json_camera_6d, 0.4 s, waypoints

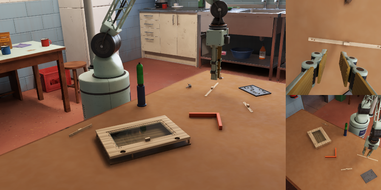R 389 -110 1597, 3 94 33, 51 -30 81, 32. Base. Camera 574, -5 -94 -35
{"arm": {"position": [0.389, -0.110, 1.597], "rotation": [-0.860, -0.139, 0.490, 0.509, -0.299, 0.807], "gripper": 0.032}, "base": [0.000, 0.000, 0.000]}

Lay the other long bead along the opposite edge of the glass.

{"arm": {"position": [0.403, -0.110, 1.619], "rotation": [-0.871, -0.131, 0.473, 0.488, -0.324, 0.810], "gripper": 0.032}, "base": [0.000, 0.000, 0.000]}
